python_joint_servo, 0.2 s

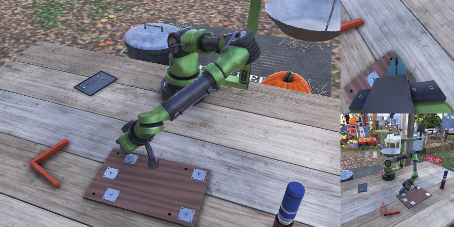R joints -56 67 -70 104 11 74 72, 366 -51 795, -25 -52 -82, -90 43 0, 7. Camera 966 331 1502, -72 -29 -64, -36 93 -1
arm.servo_j([-0.983, 1.169, -1.226, 1.820, 0.199, 1.294, 1.254])
arm.gripper.move(0.007)

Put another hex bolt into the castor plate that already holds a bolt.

arm.servo_j([-0.984, 1.189, -1.226, 1.805, 0.183, 1.313, 1.269])
arm.gripper.move(0.008)
